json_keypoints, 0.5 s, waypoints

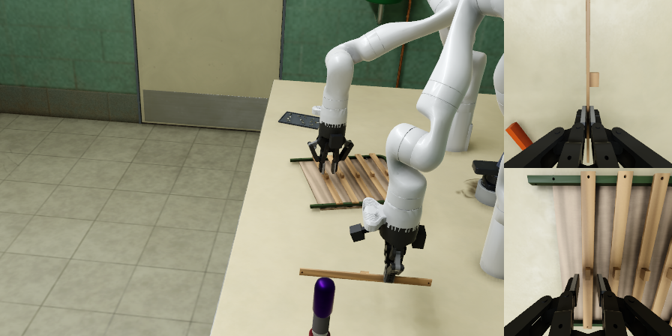R 478 -4 63, 1 0 -100, -96 -27 -1, 26. L 348 505 92, 0 -8 -100, 2 -100 8, 3. Camera 543 1535 884, 9 -87 -48, -99 -12 3
{"right": {"points": [477.8, -3.9, 183.3, 500.6, 2.6, 63.4, 456.4, -9.8, 63.2]}, "left": {"points": [347.5, 513.9, 211.2, 348.4, 493.1, 92.5, 347.8, 516.0, 90.7]}}

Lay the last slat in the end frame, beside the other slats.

{"right": {"points": [453.6, -33.6, 253.1, 485.4, 14.9, 145.6, 452.1, -14.0, 132.5]}, "left": {"points": [371.1, 354.3, 242.2, 371.8, 297.1, 136.2, 371.6, 315.5, 128.2]}}
